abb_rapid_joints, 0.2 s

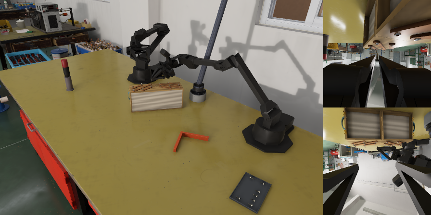R joints 12 -60 158 72 55 -88, 197 -277 222, 35 88 -32, -93 37 -2, 66. L joints 90 48 50 -68 75 92, 246 -129 163, 90 -19 -39, 21 98 1, 6. Camera 1002 781 664, -58 -64 -50, -74 67 1
T_ROB_R: MoveAbsJ [12.1,-60.1,158.0,72.4,55.4,-87.8], vmax, fine, tool0;
T_ROB_R: g_MoveTo 66.0;
T_ROB_L: MoveAbsJ [89.7,47.8,50.5,-68.4,75.4,92.4], vmax, fine, tool0;
T_ROB_L: g_MoveTo 6.2;

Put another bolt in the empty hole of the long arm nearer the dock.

T_ROB_L: MoveAbsJ [89.7,48.4,50.5,-68.7,75.1,93.0], vmax, fine, tool0;
T_ROB_L: g_MoveTo 0.0;
